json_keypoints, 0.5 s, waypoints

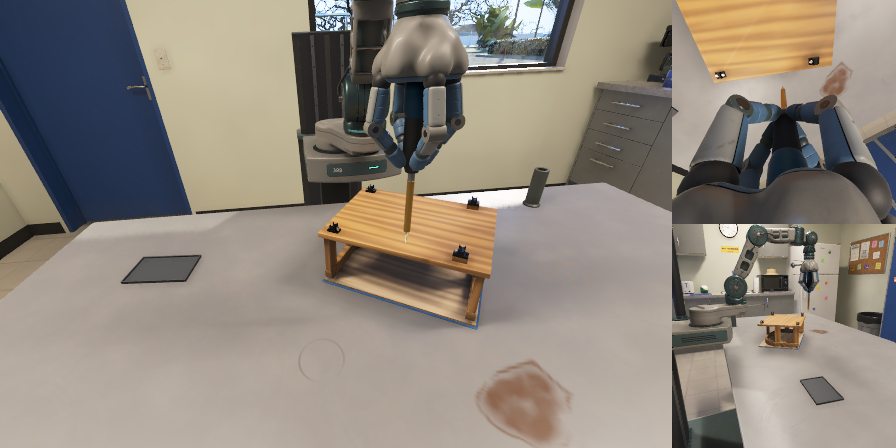R 636 29 315, 4 1 -100, 100 5 4, 16, tips 0 -17 154, 17 0 155, 0 18 155, -17 0 155. Base. Camera 1024 -125 448, -86 10 -51, 14 99 -4
{"arm": {"points": [630.8, 27.6, 434.4, 617.9, 27.8, 313.8, 653.7, 29.5, 315.3], "thumb": [0.0, -17.3, 154.2], "index": [17.2, 0.0, 154.6], "middle": [0.0, 17.6, 154.7], "ring": [-16.9, 0.0, 154.6]}, "base": [0.0, 0.0, 0.000]}

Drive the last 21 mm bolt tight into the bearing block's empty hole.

{"arm": {"points": [659.0, 109.7, 430.1, 654.4, 108.4, 309.7, 674.7, 114.2, 310.8], "thumb": [0.0, 0.8, 144.2], "index": [-10.9, 1.0, 135.6], "middle": [2.0, -16.4, 127.7], "ring": [14.0, 0.5, 132.7]}, "base": [0.1, -0.1, 0.000]}
